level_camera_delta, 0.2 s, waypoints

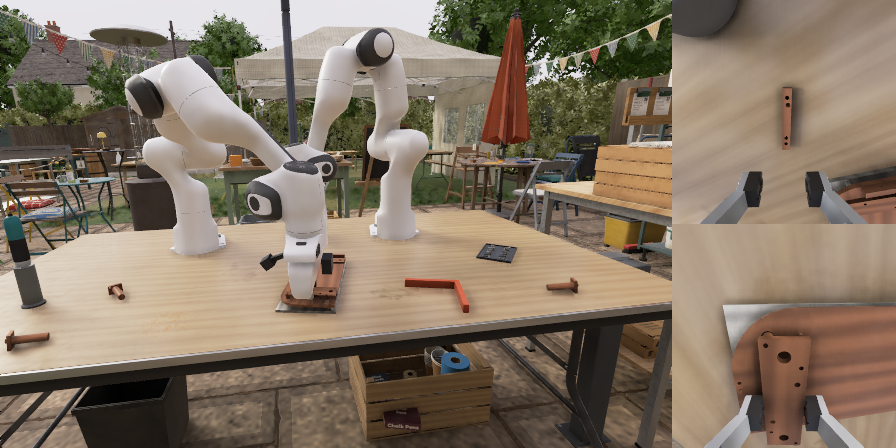R -67 338 739, 2 99 14, 10 -14 99, 32. L -134 311 1113, 0 100 -1, 93 0 -38, 36. Camera 380, -1 25 97, 100 3 0

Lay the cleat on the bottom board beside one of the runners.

R500501499501500500468
